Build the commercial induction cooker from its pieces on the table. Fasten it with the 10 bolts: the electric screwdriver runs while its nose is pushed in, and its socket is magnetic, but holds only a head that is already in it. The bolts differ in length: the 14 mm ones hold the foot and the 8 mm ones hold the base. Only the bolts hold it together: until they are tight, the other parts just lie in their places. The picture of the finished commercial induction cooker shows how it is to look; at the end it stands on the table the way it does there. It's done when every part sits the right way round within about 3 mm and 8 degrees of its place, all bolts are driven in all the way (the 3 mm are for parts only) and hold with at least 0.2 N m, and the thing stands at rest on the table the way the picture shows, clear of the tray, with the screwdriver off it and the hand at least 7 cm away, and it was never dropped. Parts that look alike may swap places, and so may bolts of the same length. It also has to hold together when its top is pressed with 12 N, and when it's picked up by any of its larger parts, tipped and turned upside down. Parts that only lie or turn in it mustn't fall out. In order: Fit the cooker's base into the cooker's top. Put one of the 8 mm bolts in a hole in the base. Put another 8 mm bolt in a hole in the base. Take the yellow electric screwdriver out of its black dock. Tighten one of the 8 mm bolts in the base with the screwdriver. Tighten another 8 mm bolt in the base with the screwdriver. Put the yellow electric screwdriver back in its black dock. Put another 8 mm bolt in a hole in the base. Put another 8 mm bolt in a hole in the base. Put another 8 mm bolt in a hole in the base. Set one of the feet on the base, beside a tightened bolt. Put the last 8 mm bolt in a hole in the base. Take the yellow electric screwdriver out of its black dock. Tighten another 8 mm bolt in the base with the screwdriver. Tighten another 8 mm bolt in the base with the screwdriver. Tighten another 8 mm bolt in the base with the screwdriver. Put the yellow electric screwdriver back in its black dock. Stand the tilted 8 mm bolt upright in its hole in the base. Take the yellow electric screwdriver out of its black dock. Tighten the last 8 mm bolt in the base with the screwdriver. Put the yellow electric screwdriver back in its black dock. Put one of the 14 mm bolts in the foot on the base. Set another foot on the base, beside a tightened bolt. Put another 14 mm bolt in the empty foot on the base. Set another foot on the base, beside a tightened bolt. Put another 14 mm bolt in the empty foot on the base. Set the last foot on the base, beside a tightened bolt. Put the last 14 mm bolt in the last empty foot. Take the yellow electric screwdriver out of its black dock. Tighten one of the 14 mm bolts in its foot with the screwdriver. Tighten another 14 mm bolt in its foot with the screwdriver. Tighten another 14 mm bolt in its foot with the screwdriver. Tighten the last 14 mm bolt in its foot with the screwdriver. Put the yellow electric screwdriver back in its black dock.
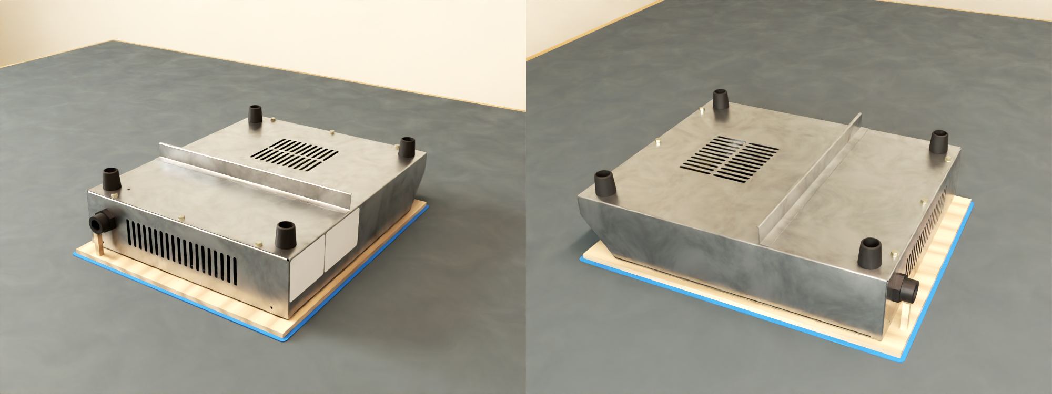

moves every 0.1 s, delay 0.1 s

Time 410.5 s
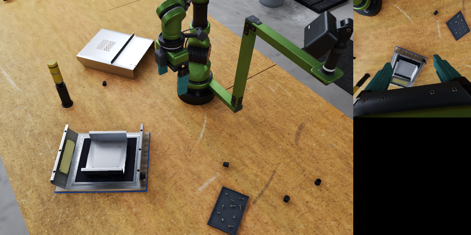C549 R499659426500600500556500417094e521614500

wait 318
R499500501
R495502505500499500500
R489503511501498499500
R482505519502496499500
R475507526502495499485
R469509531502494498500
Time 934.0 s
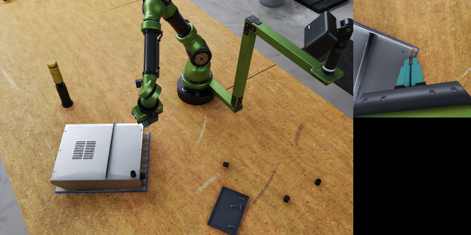C549 R473720438484595528583498555006e486625488

R489500501517500508500
R491503501514500507500
R494506501509499505500
R497509501505499502500
R499509501502500501500
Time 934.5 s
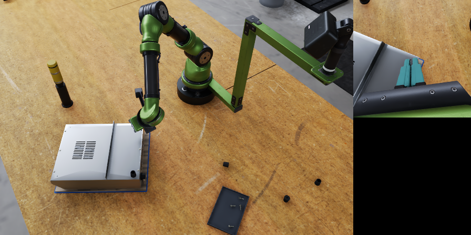C549 R468721438472580553584494554006e485632473

R499506501
R500503500
hold
hold
R500500500
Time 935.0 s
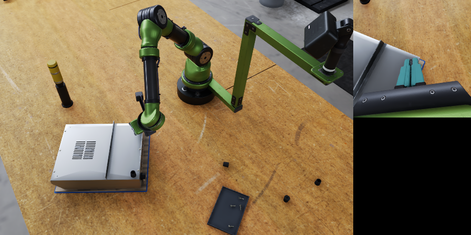C549 R468724439471579554584494554006e484634471

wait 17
R500501500
hold
R499502500
R500502500
R500502500
R500503500
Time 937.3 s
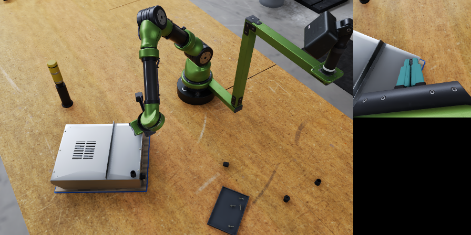C549 R468725439471579554584494554006e483634471

R500503500
R500502500
hold
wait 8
R500501500
R500502500
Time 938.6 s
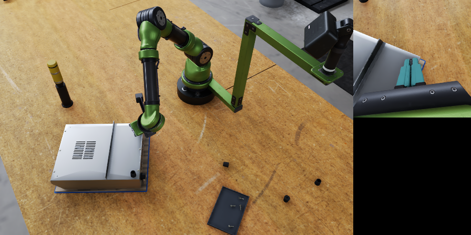C549 R468726439471579554584494554006e483635471

R501502500
R501502500
hold
R500502500
R500502500500500499500
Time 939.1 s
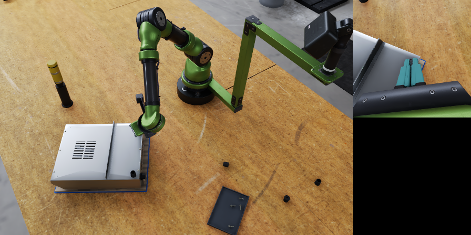C549 R468726439471579554584494554006e483635470

hold
hold
hold
hold
hold
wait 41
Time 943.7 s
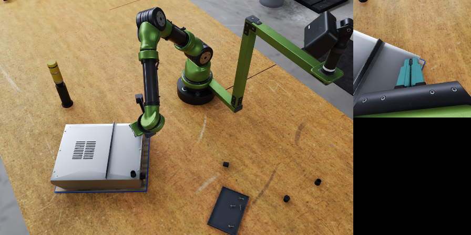C549 R468726439471579555584493554006e483635470

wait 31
R500502500500500500514
R500502500500500500506
hold
hold
hold
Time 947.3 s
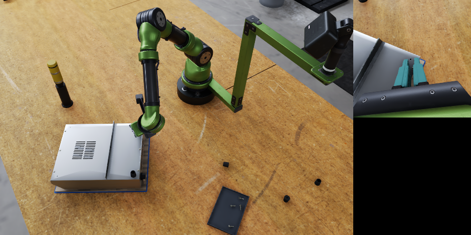C549 R468726439471578555584493554018e483635470

hold
R500500501
R500499501
R500496500
R499492499
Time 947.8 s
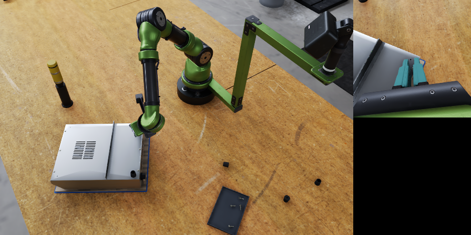C549 R468726439471579555584493554012e483635470

R498489500
R496488502
R491487504501499501504e501495508
R483487507502498503500
R475486511503498504520
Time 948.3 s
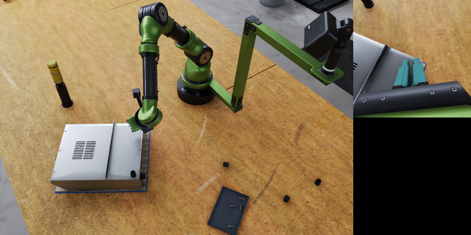C549 R464719440469577555583494555012e484632474

R467484516504497505500
R461484520505496506530
R455485522505495507500
R452486523506495507516
R450487524507495507500
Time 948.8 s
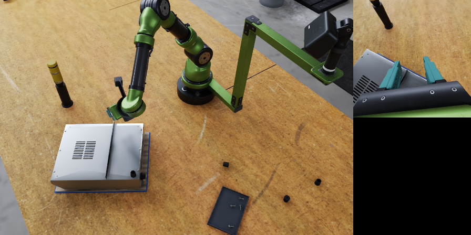C549 R444712450458570558580498560059e486629478

R450489525507495507500e492501509
R450492526507495507500
R450494526507495507500
R451495524507495507500
R453496525507496507500
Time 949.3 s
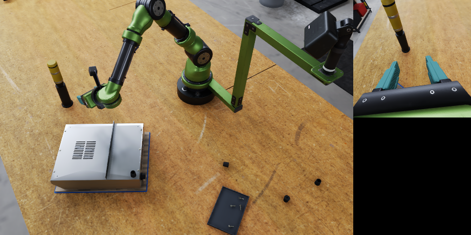C549 R414707464444554563574499567062e481631482

R456497525506497506500
R460497524505497506500e486508508
R466498523504497505500
R474500520503498504500
R481502516502499503500
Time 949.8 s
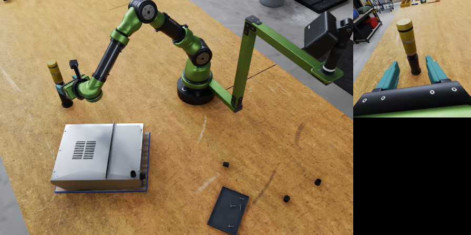C549 R395705476437543564571499571062e475634485

R486503512
R491504509
R495503505
hold
hold
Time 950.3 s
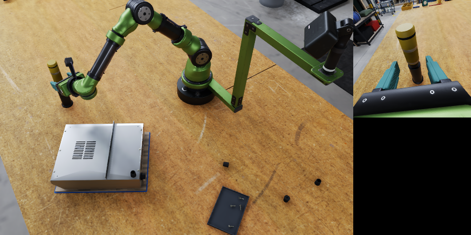C549 R390707481435541564570500571062e472636487

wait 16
R500501501
R497503504
R494505507
R490507510
R487508513
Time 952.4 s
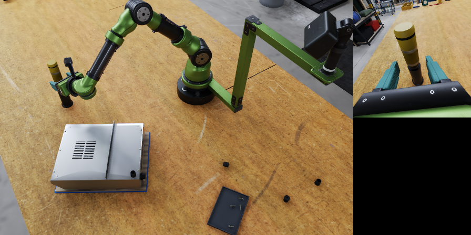C549 R388708483435541564570500571062e471637487

R487508512
R490506509
R495504506
R498501503
hold
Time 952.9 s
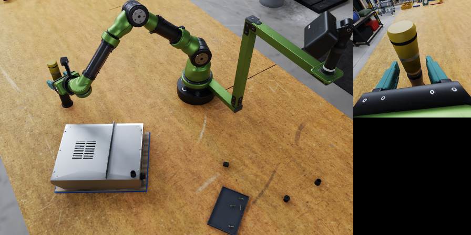C549 R383711488435541564570500571062e468639489

R499500500500500500460
R500500500500500500460
R500500500500500500460
hold
R500500500500500500460
R500500500500500500461
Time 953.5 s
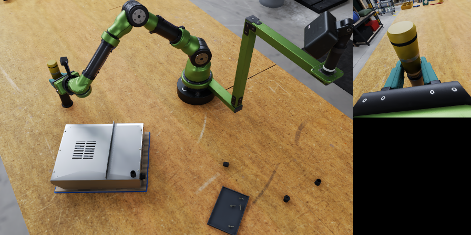C549 R383711488435541564571500571036e468640489

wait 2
R500499499
R500495499
R500490499
R500487500
R500488501e503496505
R500492500
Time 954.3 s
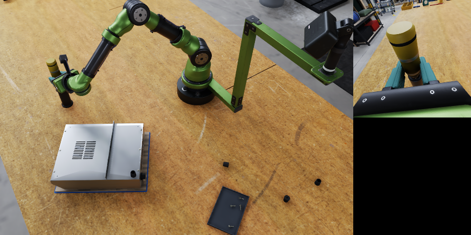C549 R383708488435541564570500571036e469638489

hold
hold
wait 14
R500499500
R500495500
R500490500
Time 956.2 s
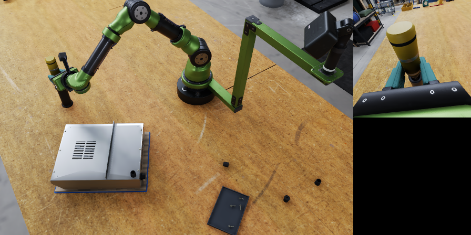C549 R383706488435541564570500571036e470637490

R500483500
R500477500
R500472500
R500471500
R501470500
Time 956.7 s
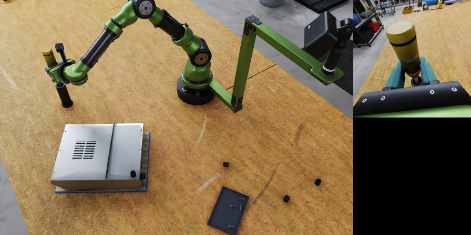C549 R383695488435541564570500571036e474633491

R502470499
R504474497
R507479495
R514484491
R521489487
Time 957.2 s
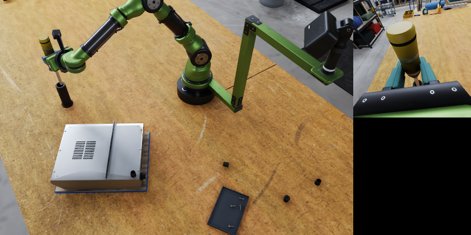C549 R386681486435541564570500571036e481628492

R529493483e514491499
R535495479
R539496476
R542497474
R543498474
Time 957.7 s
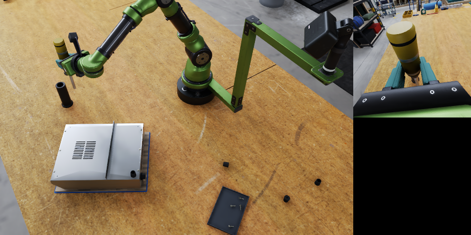C549 R406679475435541564570500571036e491623490

R543500474500500501500
R544502473
R545503472
R546503473
R546504474
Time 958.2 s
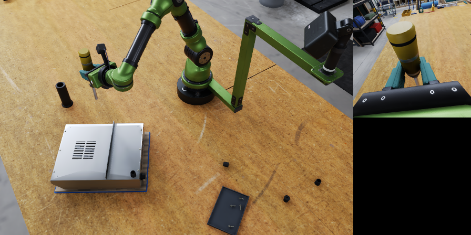C549 R430680460434540564570501571036e499621485

R545505474e505502489
R544506475
R545507476
R545508477
R543509479
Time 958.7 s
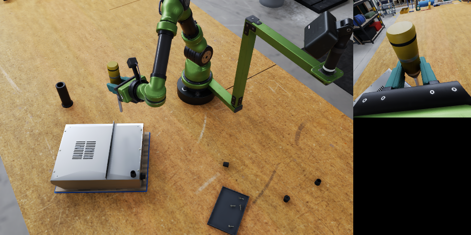C549 R455683447434541564570501571036e503622478

R538509482
R530509486
R521509491501500500500
R512507495
R506505497
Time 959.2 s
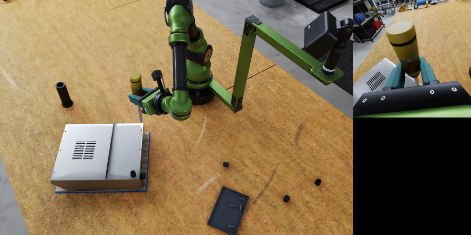C549 R469687441434540564570501571036e505624472

hold
hold
R500500500
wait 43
R499500499
R496500495
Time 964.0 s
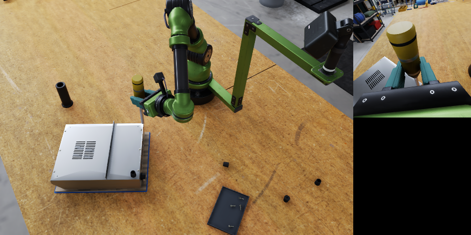C549 R469688441434540564570500571036e505625470

R494501492
R496504494
R498507497
R500509499e492504497
R500509500
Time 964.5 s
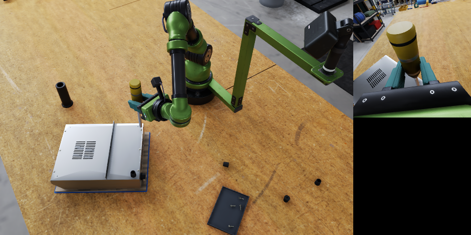C549 R468691438434540564570500571036e503627468

R501507500
R501505499
R501504499
R500503500
R501504500
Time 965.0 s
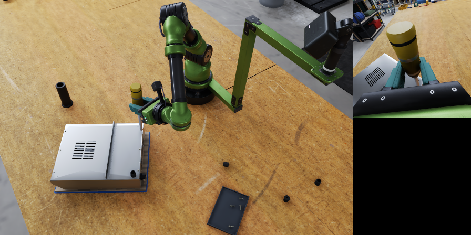C549 R468694438434540564570500571036e501628466

R501505499
hold
R500504500499500499500
hold
hold
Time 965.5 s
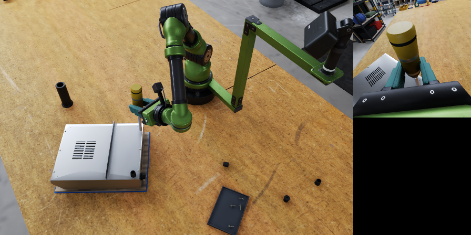C549 R468695438434539564570502572036e501629465

hold
hold
R502501501
R501499501
R500499501
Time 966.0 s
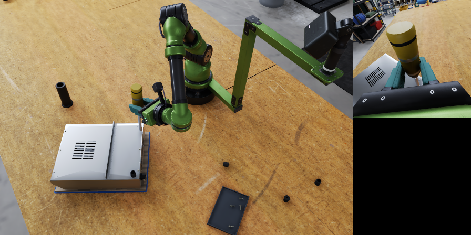C549 R468695438434539564570502572036e501629466

R500500502
hold
hold
hold
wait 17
R501500501
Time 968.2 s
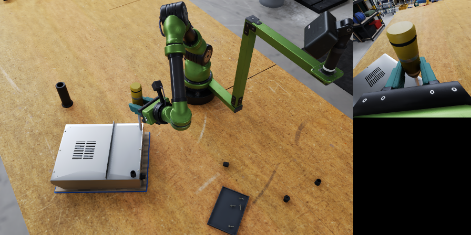C549 R468694438434540564570501572036e501628466

hold
R500501500
hold
R499501499
hold
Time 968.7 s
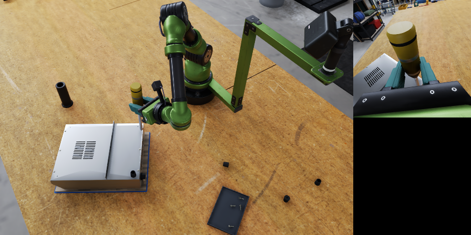C549 R468694438434540564570500571036e501628466

hold
hold
hold
hold
hold
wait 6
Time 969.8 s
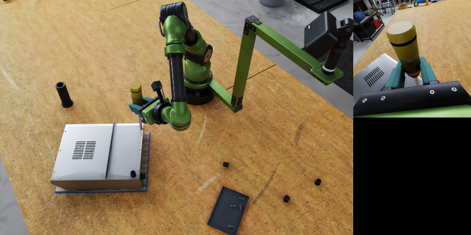C549 R468695438435540564570500571036e501628466

hold
R500498499
R500494499
R499490500
R500488501
R502488501
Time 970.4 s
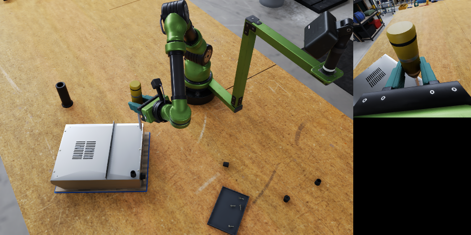C549 R467692438435541564570501571036e502627467

R503490502
R505495505
R505499506
R503499504
R501499501
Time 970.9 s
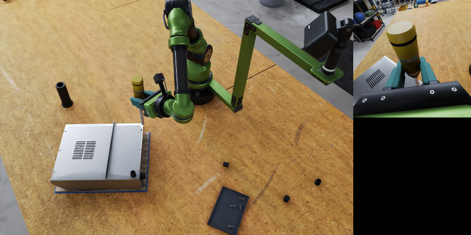C549 R470689440434541564570501572036e504625470

hold
hold
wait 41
R499499499
R496500495
R495501493
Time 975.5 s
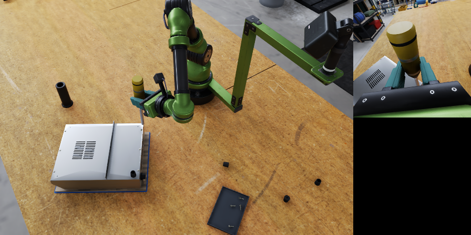C549 R469689440434541564570501571036e504625470

R496504495
R498508498
R500509500
R500508500
R500507500
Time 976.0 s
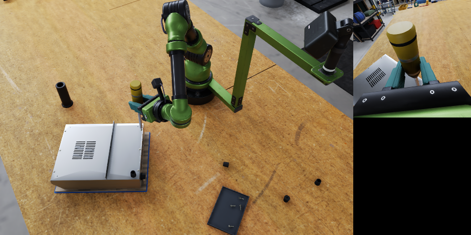C549 R468692438434541564570501571036e502627467

R501506500
R501504500
R500502500
R501503499
R501504499
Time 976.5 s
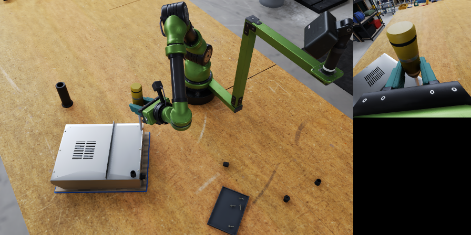C549 R468695438434540564570501572036e501628466

R501504499
hold
R500503500
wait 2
R500501500
R500500500
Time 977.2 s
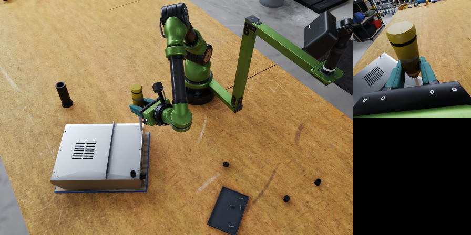C549 R468695438434540564570501571036e501629465

R499499501
R499498501
hold
R499500501
hold
